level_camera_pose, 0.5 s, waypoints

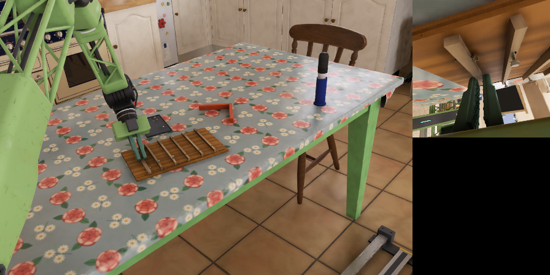R -246 619 956, 31 71 -64, 90 0 43, 8. Base. Camera 633, -4 50 87, 100 7 0
R438655489531571436590500543008 B500500500

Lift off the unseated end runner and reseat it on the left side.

R438651489531571436590500543000
